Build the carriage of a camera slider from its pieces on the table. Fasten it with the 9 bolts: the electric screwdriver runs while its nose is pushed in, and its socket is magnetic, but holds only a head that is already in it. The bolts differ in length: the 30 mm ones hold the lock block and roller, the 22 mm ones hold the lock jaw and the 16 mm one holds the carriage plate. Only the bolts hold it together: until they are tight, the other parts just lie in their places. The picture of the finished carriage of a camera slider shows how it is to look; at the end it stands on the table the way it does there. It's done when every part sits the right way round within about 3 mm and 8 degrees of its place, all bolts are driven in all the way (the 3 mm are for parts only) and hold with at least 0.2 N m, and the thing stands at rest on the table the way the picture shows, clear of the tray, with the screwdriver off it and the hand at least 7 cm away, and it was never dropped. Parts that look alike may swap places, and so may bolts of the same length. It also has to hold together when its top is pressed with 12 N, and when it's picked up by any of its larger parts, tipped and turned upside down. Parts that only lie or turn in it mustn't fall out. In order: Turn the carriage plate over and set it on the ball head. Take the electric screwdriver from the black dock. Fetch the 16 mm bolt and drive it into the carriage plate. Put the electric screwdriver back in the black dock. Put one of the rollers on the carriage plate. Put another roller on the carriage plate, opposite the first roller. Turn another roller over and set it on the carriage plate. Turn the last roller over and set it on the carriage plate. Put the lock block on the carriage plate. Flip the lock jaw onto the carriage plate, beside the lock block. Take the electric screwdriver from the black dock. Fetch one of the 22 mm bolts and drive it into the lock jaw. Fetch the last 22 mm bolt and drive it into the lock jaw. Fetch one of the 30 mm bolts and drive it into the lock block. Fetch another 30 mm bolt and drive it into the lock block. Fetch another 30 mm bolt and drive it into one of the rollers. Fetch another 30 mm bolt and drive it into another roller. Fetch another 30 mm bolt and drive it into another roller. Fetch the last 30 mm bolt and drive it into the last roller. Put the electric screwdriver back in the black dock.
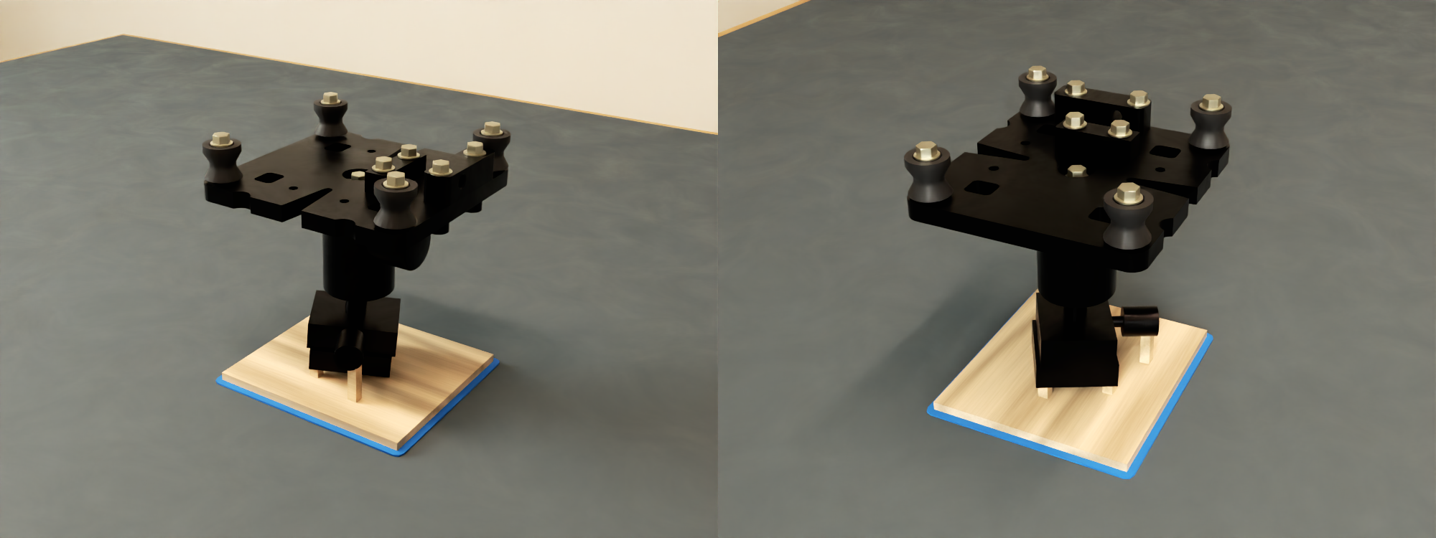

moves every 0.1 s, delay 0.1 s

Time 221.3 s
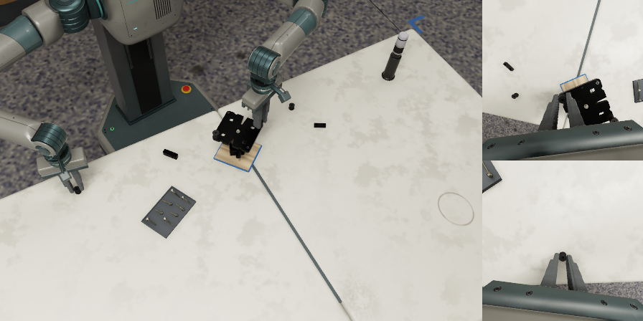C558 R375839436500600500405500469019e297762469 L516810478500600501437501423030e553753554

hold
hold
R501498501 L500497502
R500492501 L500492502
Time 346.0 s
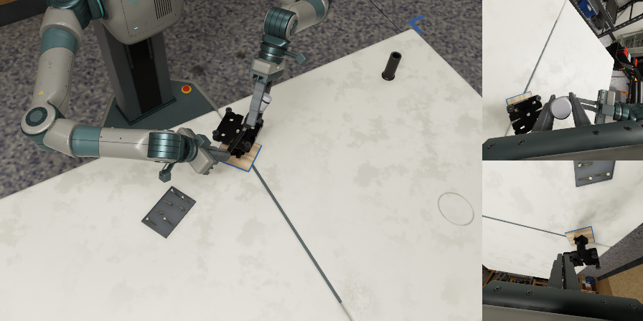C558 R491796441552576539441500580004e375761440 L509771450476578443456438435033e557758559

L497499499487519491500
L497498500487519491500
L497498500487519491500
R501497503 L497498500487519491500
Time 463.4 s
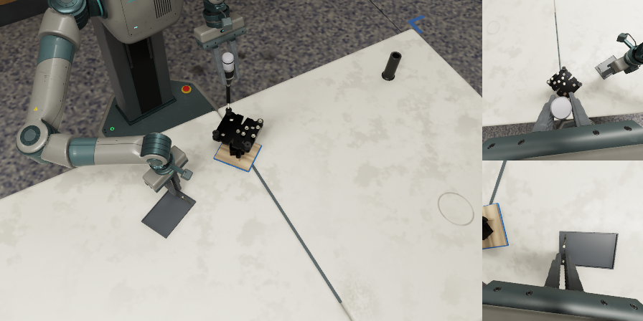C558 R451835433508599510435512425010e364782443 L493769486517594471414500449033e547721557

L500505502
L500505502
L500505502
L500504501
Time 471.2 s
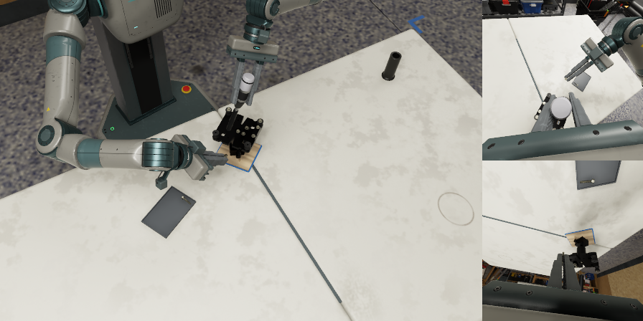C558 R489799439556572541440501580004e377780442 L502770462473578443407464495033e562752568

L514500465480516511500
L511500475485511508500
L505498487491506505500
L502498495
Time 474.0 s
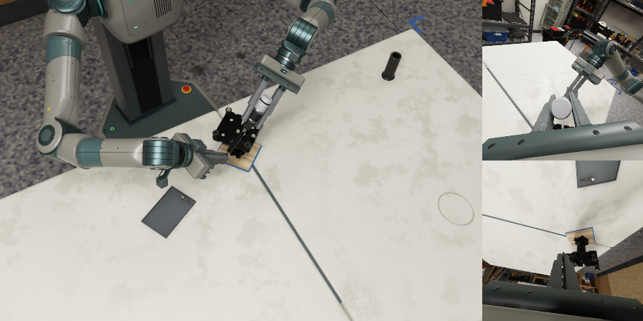C558 R490798440556572541440501580004e378780442 L507770449451557435415453523033e562767568

R503493503 L500499501505492503500
R503492503 L501499501509487506500
L501500501512483508500
R502495503 L502501501513482509500
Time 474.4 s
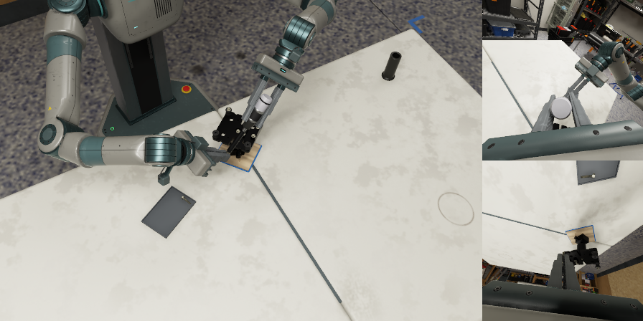C558 R490796441555573541440501580004e380778442 L507770449456560434416447508033e562764568

L501502501513481509500
L501502501513481509500
L500503501513481509500
L500503501513481509500
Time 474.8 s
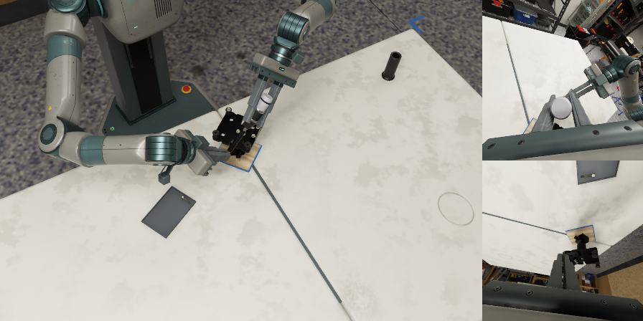C558 R491796441555573541440501580004e380778442 L508771449464566434423439481033e562759567

L500503501513481509500
L500503502513481509500
L500502502513481509500
L500503502513482509500
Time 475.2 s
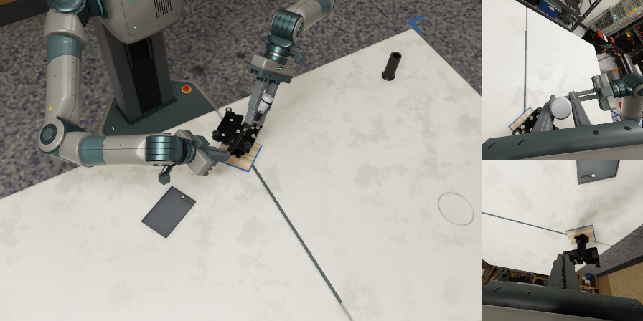C558 R491796441555573540440501580004e380778442 L509771450472573438440436452033e560755565

L500502502513482509500
L500503502513481509500
L499502502513481509500
L500501503513481509500
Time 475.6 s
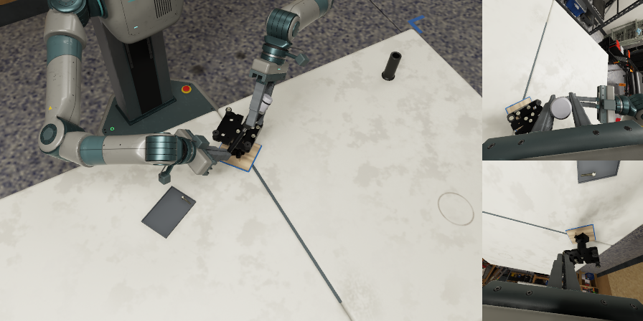C558 R491796441556573541440501580004e380778442 L509772450476578443457439434033e558750561

L500501503513481509500
L500501503512483508500
L500500503508489505500
hold
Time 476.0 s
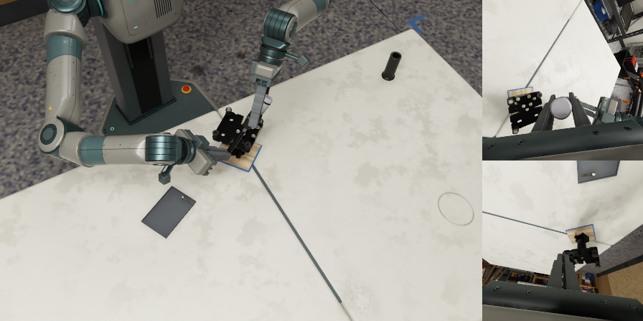C558 R491796441556573541440501580004e380778442 L510773450479584450479446419033e555747558

hold
hold
hold
Le496513493
hold
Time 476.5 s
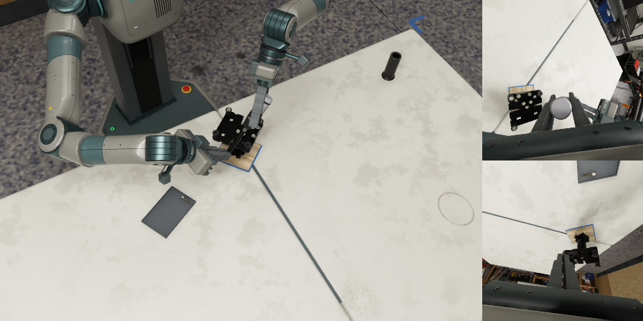C558 R491796441556573541440501580004e380778442 L510773451479584450479446419033e555747557

hold
hold
hold
hold
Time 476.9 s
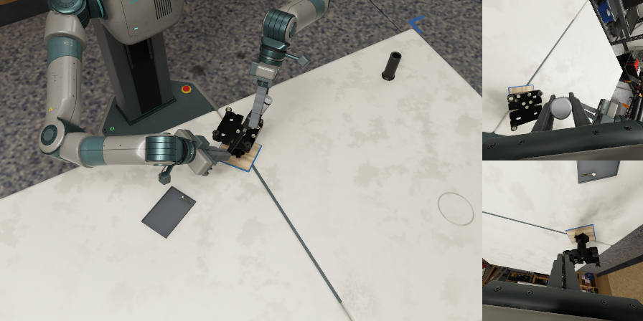C558 R491796441555573541440501580004e380779442 L510773451479584450479446419033e555750557

hold
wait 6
R500499502500500500515
R500499502500500500508
hold
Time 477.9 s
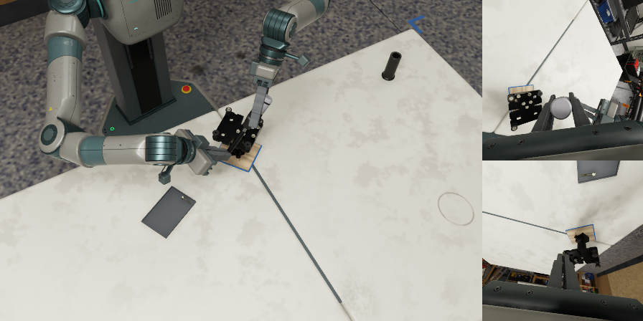C558 R491796441556573541440501580016e380779442 L510773451479584450479446418033e555750556

hold
R497502500 L501495502
R494507497 L504491505500500499500
R488515494497497499500 L505486506500504494500
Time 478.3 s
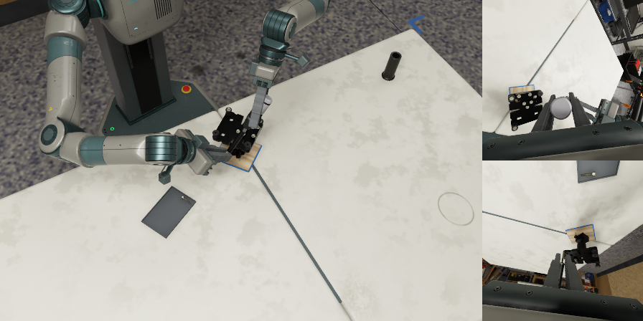C558 R490797441555573541440501580012e379779442 L510772451479584450479447418033e555749556

R481522491490489499500 L502485506502512485500
R475526490482479498500 L497486505504520476500
R473526489475469498500 L493486504507525470500
R473526490471463497503 L492486504508528468500
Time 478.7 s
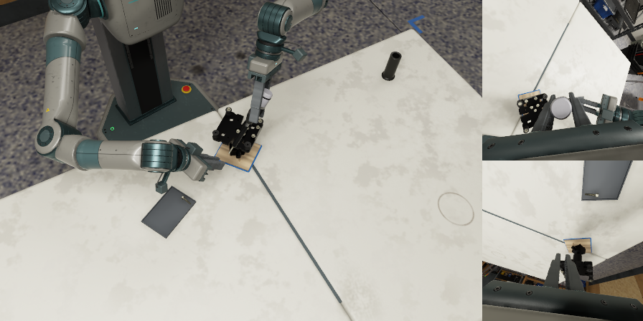C558 R483805437549578539425515565012e376781442 L510768452491590457452458423033e550740552

R474525491469459498500 L492486504510529468500
R474525491470457499495 L493489505510527471500
R473523491471456500500 L494496505510524475500
R473524491474455501500 L497503504508518481500
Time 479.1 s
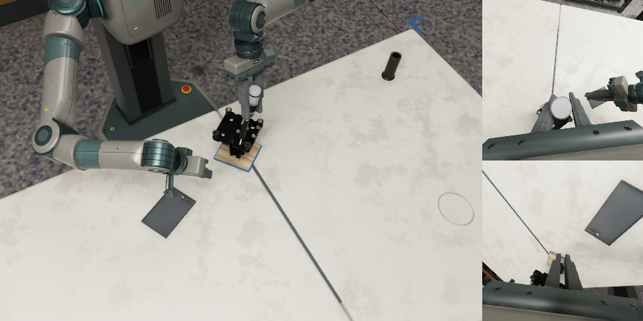C558 R473815433533590528406533505010e375780442 L507765454513594469418493444033e540729545

R473523491476453502500 L499510503505511489500
R474523491478452504500 L500511502
R475521491479452505500 L500508502
R477523492482455506500
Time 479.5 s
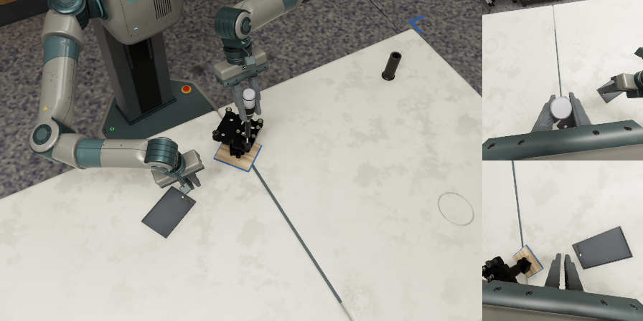C558 R465823429518597519415525453010e374779442 L507769454518594471414500449033e538729543

R481527493486463505500
R486529495490474504500
R492527498495486502500
R497519500
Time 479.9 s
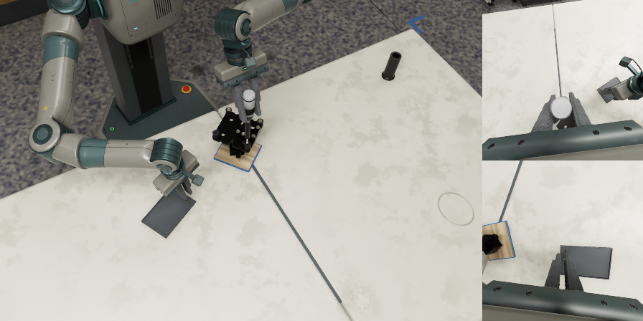C558 R460832427508599510437513423010e373780442 L507769454517594471414500449033e538729543

hold
hold
R500499502499500500500
hold
